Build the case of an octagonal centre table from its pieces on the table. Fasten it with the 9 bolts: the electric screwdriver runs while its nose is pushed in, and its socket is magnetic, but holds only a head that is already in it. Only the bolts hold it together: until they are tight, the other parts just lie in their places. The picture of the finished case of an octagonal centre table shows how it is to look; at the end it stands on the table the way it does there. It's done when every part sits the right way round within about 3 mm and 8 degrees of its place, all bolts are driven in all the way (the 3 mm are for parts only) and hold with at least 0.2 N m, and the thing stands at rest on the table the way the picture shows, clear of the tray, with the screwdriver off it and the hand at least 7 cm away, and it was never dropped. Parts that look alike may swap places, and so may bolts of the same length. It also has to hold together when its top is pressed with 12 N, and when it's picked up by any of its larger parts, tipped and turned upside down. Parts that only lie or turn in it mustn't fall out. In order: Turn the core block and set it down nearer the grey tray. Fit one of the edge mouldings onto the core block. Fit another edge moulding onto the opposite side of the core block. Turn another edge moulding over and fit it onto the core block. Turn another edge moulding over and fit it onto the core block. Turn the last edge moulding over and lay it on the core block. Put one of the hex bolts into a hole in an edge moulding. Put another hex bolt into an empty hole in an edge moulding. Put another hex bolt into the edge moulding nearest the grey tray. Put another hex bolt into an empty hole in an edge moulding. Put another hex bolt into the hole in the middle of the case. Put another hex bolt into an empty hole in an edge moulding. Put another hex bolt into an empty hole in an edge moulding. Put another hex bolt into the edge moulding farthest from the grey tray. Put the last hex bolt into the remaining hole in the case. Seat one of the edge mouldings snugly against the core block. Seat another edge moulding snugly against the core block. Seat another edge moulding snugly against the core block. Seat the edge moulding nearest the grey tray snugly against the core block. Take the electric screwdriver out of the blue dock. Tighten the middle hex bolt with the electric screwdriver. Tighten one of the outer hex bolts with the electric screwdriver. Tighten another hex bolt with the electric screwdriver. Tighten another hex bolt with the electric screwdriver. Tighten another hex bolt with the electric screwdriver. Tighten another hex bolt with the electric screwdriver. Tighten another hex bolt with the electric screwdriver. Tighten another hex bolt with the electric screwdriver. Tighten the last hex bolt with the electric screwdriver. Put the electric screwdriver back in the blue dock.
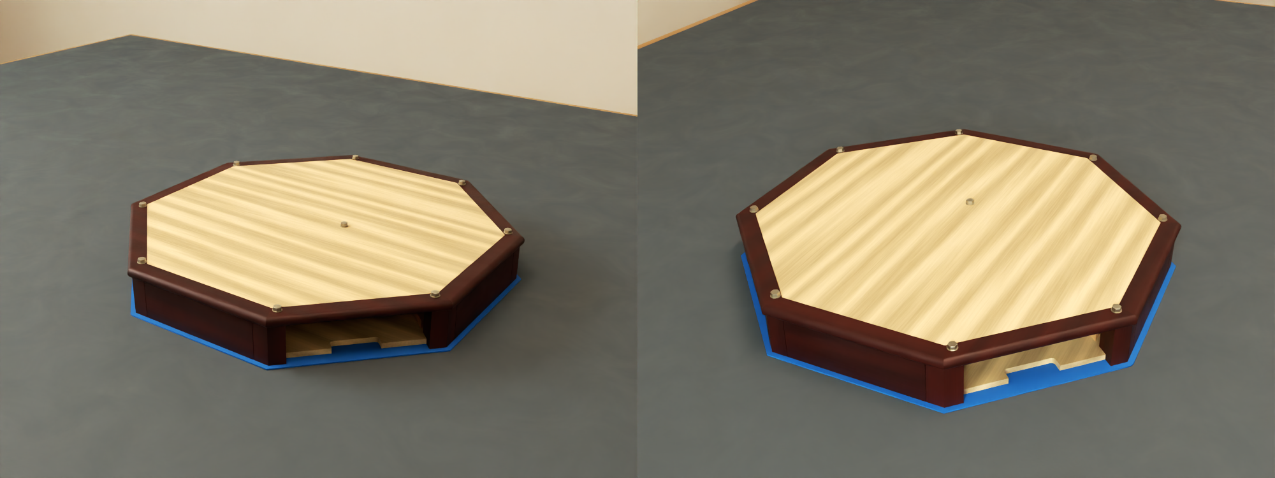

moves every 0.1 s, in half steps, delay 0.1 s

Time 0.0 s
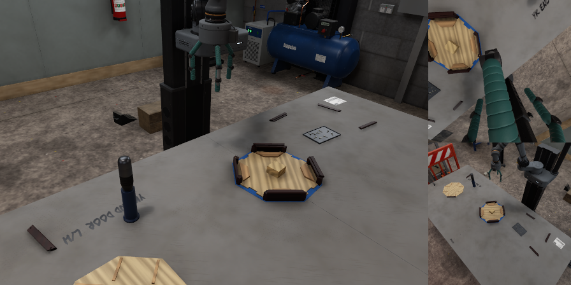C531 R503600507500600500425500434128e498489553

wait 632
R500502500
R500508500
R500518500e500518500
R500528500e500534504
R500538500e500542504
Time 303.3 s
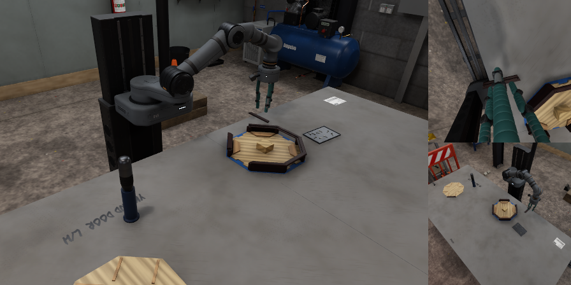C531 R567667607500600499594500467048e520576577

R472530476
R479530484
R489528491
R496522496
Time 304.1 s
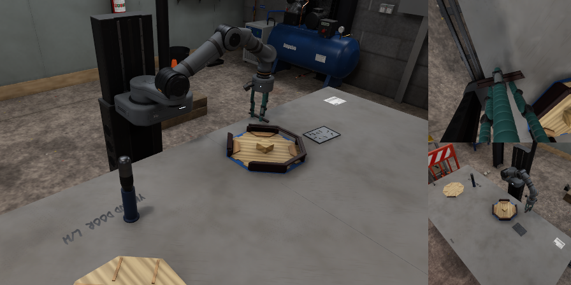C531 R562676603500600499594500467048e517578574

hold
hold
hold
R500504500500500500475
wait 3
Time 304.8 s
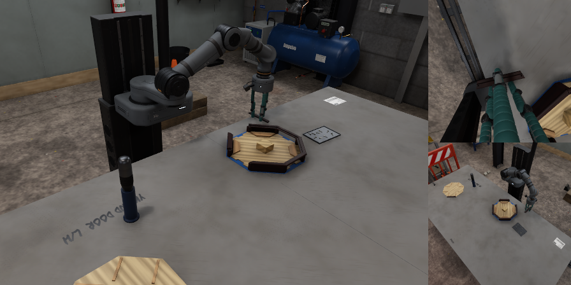C531 R562676603501600500594499467039e517578573

hold
hold
hold
hold
hold
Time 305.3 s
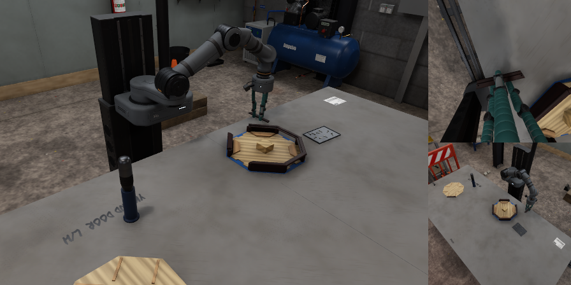C531 R562676603501600500594499467032e517578573

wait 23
R500500500
R500482496
R498460494
R497448488
R495448480
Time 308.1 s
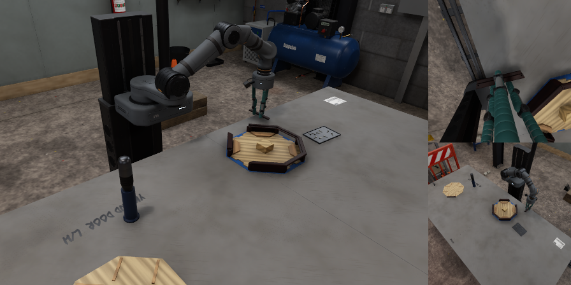C531 R562671602500600500594499467032e516575572

R492456469
R487466455
R477478435
R472488418500500502500
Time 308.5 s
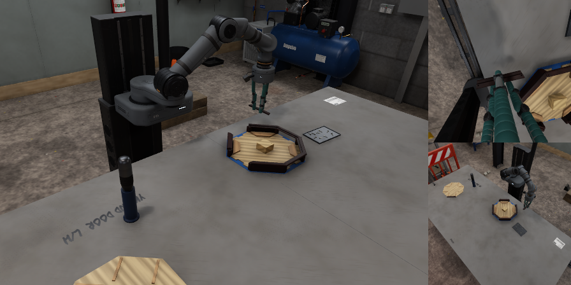C531 R559662594501600500594499467032e512568567

R469496408
R467500406
R467500404
R469498404
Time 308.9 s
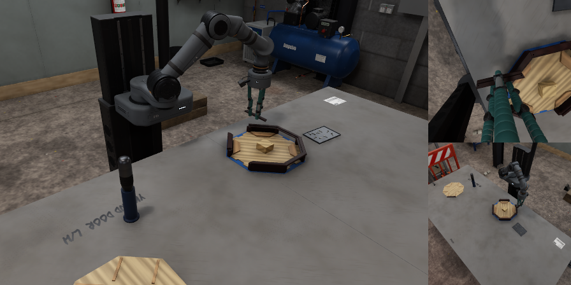C531 R552661574500600500594500467032e504563554

R471500402
R471500402
R469498402
R469498404
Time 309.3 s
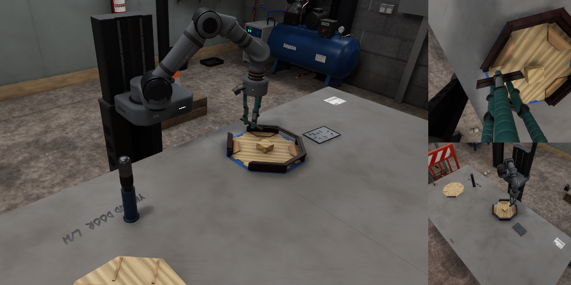C531 R546661552500600500594500467032e496559541

R469500404e466496450
R471502404
R471500402498498500500
R469500402
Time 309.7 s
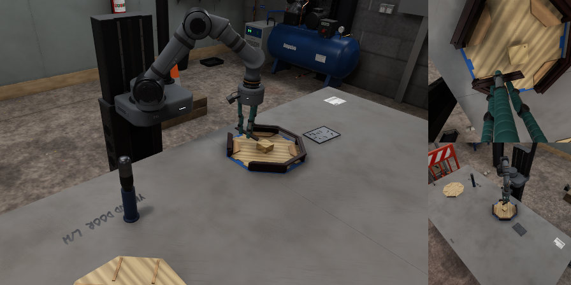C531 R539661531500600500594500467032e489557530

R467500404
R469500406
R476504418
R481512435
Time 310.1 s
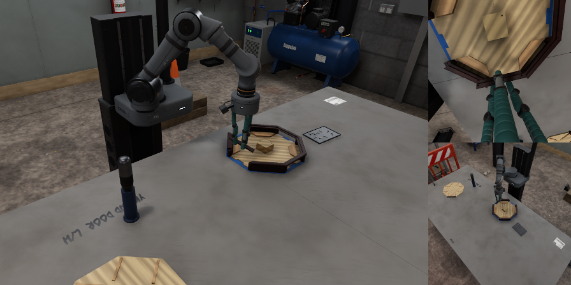C531 R532661510500600500595500468032e483556520

R489522463
R495528486
R498518498
R500506500500500500500
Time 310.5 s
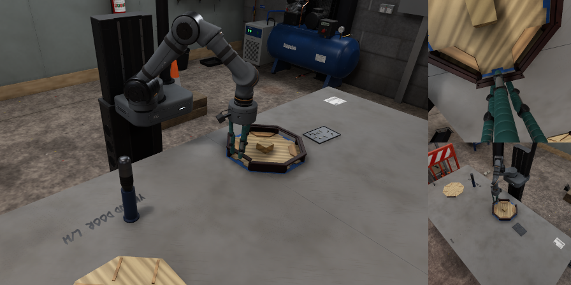C531 R530666503500600500595500468032e483558515

hold
hold
hold
hold
hold
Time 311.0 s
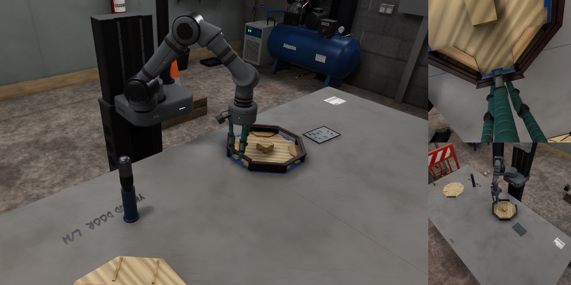C531 R530666503500600500595500468032e483558515

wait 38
R500504502
R502512504
R502514504
R504508504
R504504504
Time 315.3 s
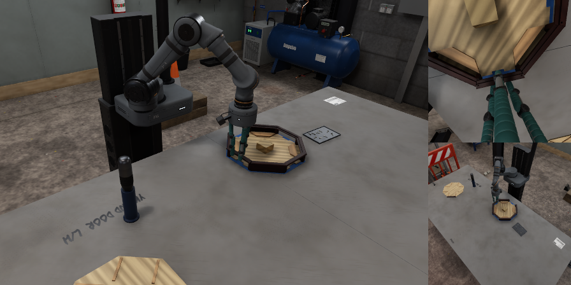C531 R530668504500600500595500468032e484559515

hold
hold
hold
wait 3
R500500500500500500515
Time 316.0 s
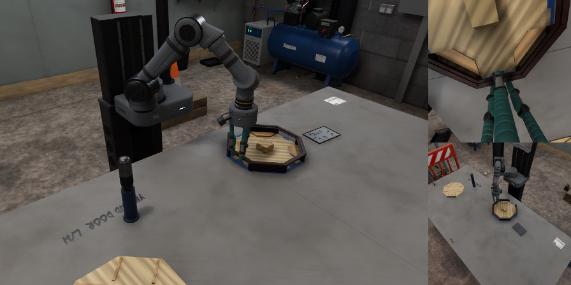C531 R531668504500600500595500468032e485559515

R500500500500500500506
hold
hold
R500500500500500500506
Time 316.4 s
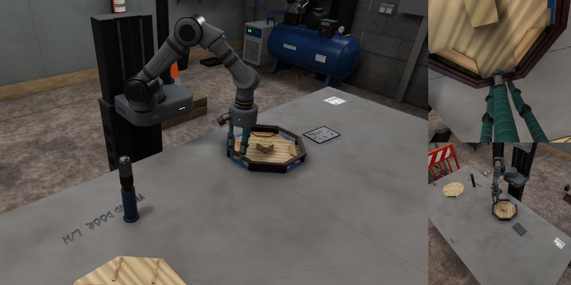C531 R531668504500600500595500468038e485559515

hold
hold
hold
hold
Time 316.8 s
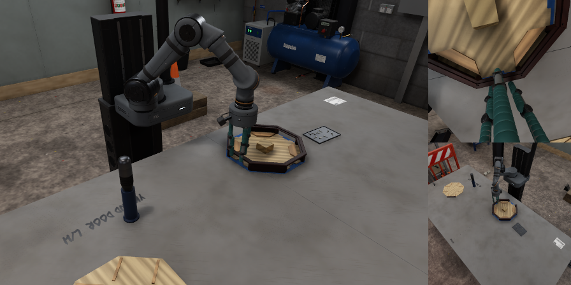C531 R531668504500600500595500468044e485559515

R500498500
R500496502
R502482502500500500505
R504466504
R515462513
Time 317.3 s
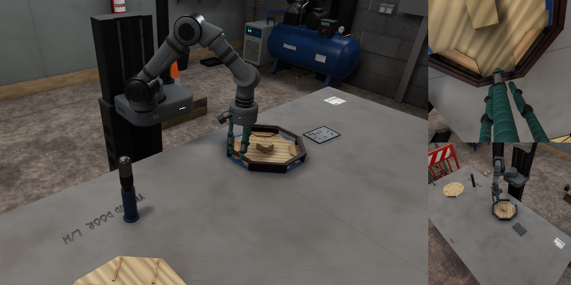C531 R531665505500600500595500468049e484559516

R530468526500500500497
R536476531
R532482528
R517490517
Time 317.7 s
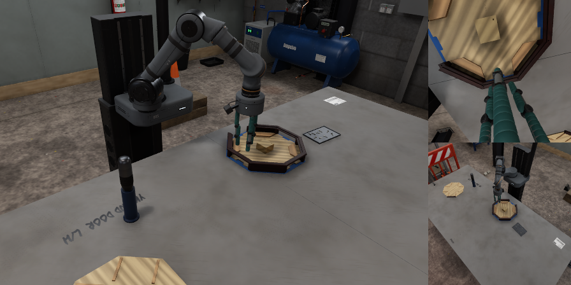C531 R537659510500600500595500468046e485557519

hold
R500500500
hold
hold
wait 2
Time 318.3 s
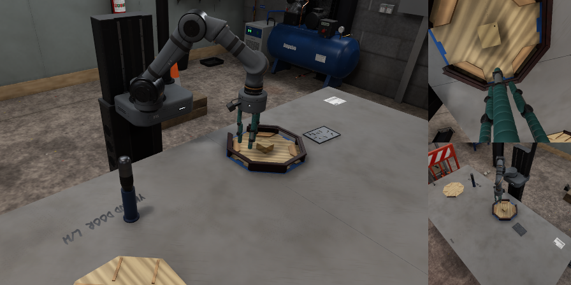C531 R539658511500600500595500468046e487557520

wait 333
R494498506
R483496519
R469494536
R456490553
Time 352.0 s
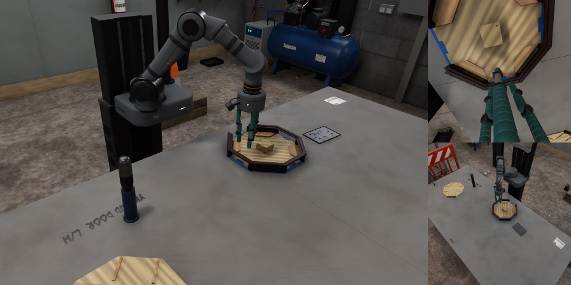C531 R537658513500600500595500468046e485556521

R446488562
R441488566
R441488566
R443488564
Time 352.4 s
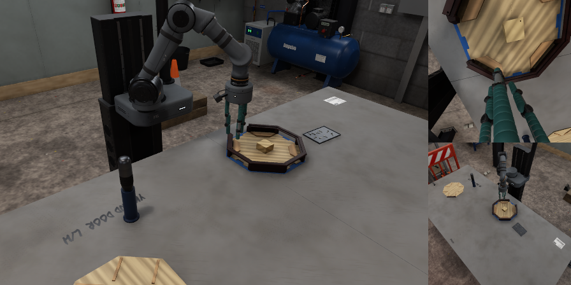C531 R526655526501600499595499468046e475550526

R452490556
R467492541
R480496526
hold
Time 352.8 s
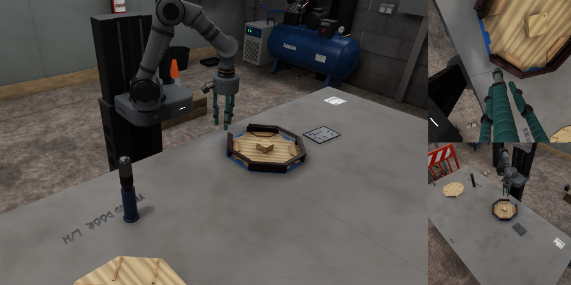C531 R516653538501600499595499468046e466547530

R498500502
hold
hold
hold
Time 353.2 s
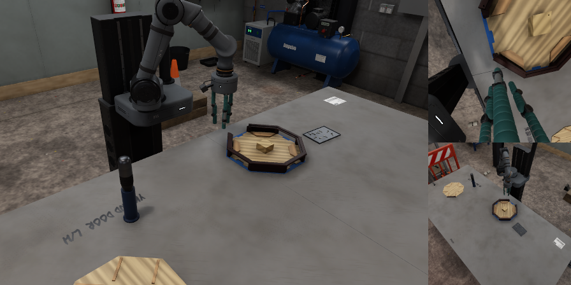C531 R515653539500600500595500468046e466547531

hold
B500499500
B500494500
B500485500
B500474500
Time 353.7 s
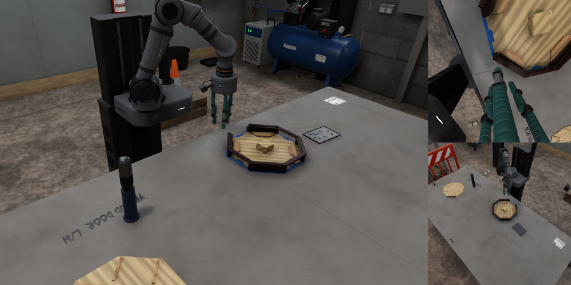C531 R514653538500600500595500468046e465547530

B500463500
B500453500
B500446500
B500441500
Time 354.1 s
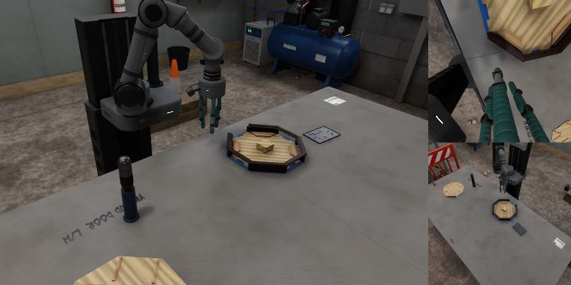C531 R501653527500600500595500468046e454547520

B500437500
B500434500
B500433500
B500435500
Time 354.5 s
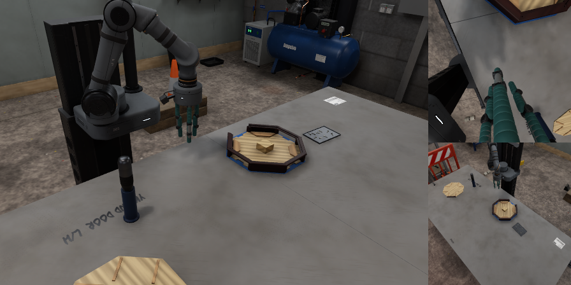C531 R479653508500600500595500468046e433547502

B499439500
B499445500
B501452500
B500459500
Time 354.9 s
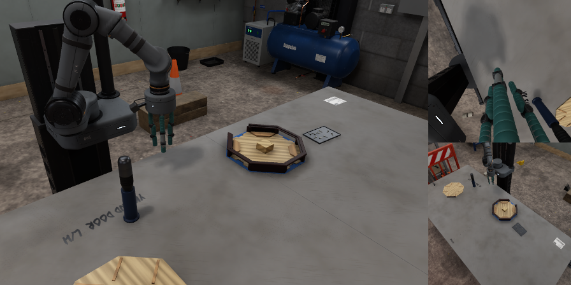C531 R459653491500600500595500468046e413547484

B499468500
B500479500
B500490500
hold
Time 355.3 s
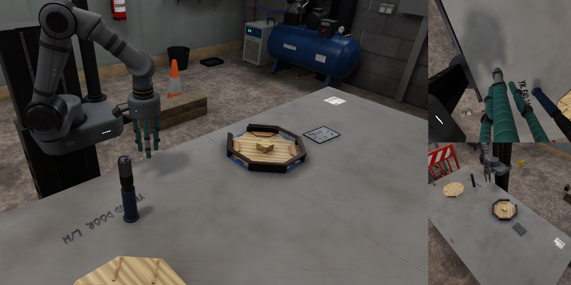C531 R450653483500600500595500468046e402547475

hold
hold
hold
hold
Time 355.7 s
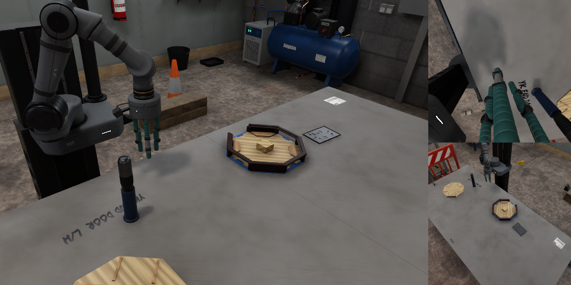C531 R450653483500600500595500468046e401547474

hold
hold
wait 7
R511500487500504500500
R528500472500506500503
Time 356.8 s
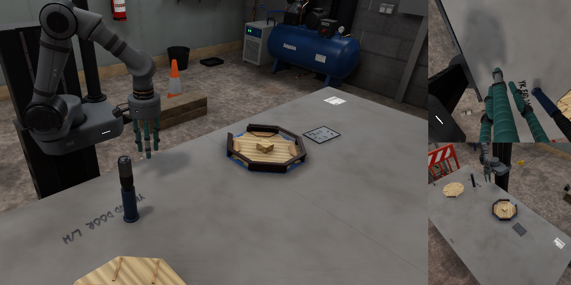C531 R450653483500600500595500467046e401547474

R545500455500510500503
R558502444500514500496
R565502435500518500500
R569500431498518500493
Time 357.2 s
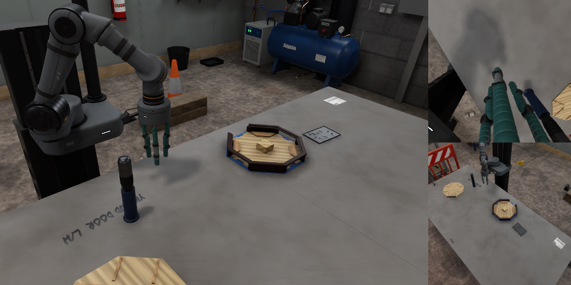C531 R461653472499600500591501459044e408549472

R569500431498518498500
R567502431498518498500
R563502429498518498500
R557502428500516498500
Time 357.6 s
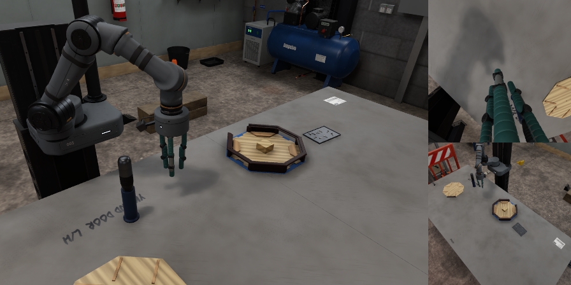C531 R475653457499600500585501447041e421554466

R547502426500516498503
R539502425498518498496
R529502424498518498500
R518500420498518498493
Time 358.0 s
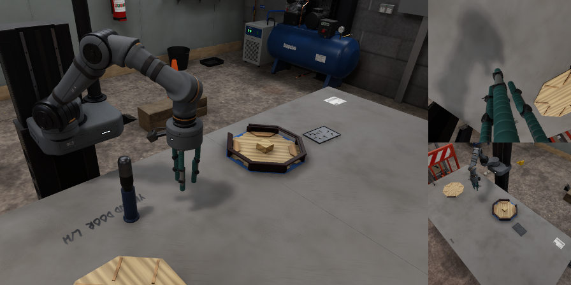C531 R485653441499600501577501436038e431561458

R506500417498516498500
R496500418498516498500
R484502415498518500500
R472500414498518500500
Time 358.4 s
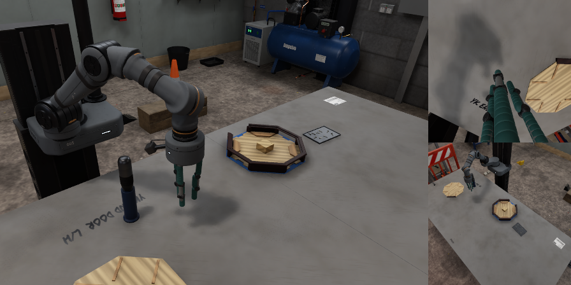C531 R486653423499600500568501427035e434566450

R466500412500518498500
R463500410500518500496
R463502408498516500500
R463504410498516500496
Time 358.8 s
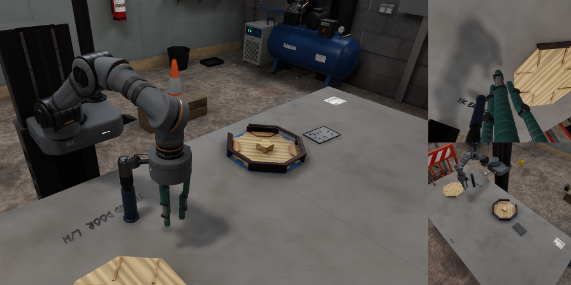C531 R478654403499600501557501418031e432570439

R462502413498516500500
R464502418500516500500
R478510443500512500500
R490518471
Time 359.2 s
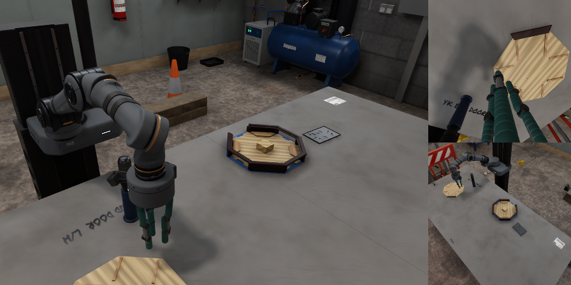C531 R470654385499600501547501412031e430576429

R497516490
hold
hold
hold
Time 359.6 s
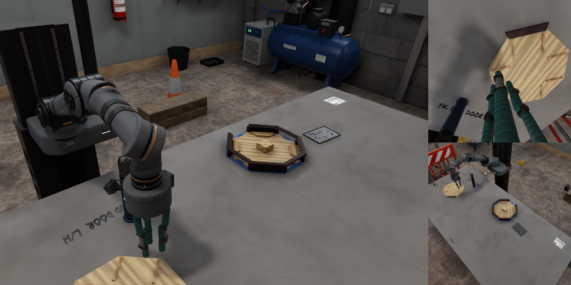C531 R469657383499600501546501411031e430579426

hold
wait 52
R500508500
R502526498
R502546498
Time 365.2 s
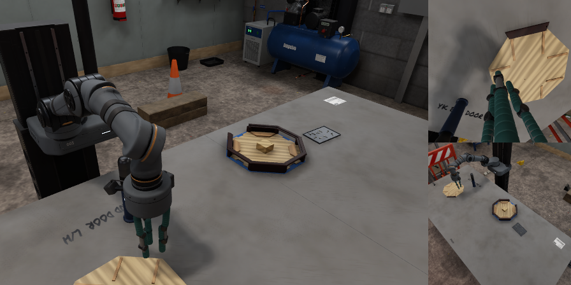C531 R469658383499600500546501411031e430579426

R502556498e495522492
R502556496
R502548496498502498500
R502538498
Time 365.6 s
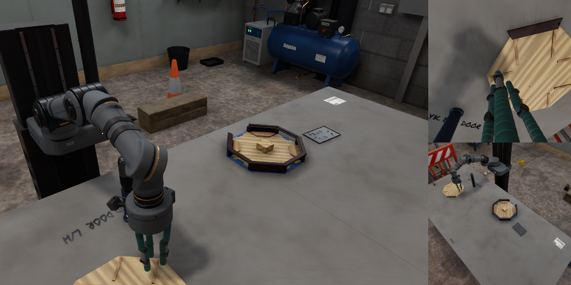C531 R470670382499600500546501411031e430584424

R500526500
R500516500
R500508500
hold
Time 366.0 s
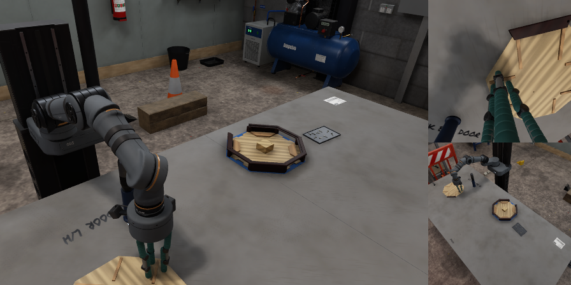C531 R470675383500600500546500411030e430586424

hold
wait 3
R500502500500500500490
R500504500500500500490
R500504500500500500490
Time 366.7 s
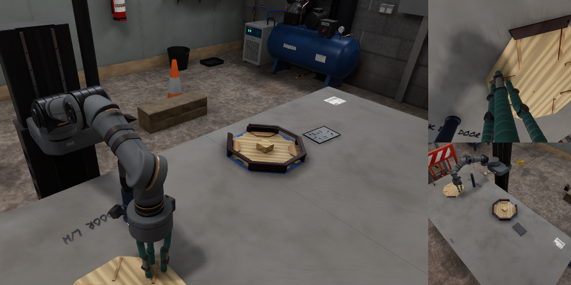C531 R470675383500600500545500411028e430586424

R500504498500498500482
hold
hold
hold
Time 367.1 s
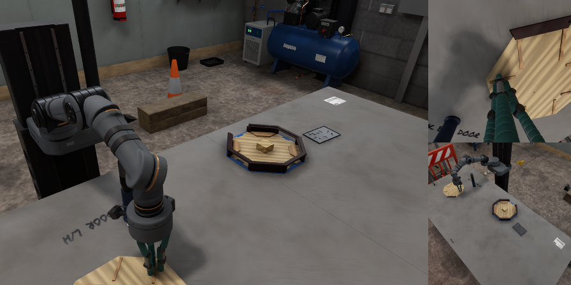C531 R470675383500600500546500411014e430586424

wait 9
R500500502
R502500504500498502500
R505500514500494502500
R508500523500490500500
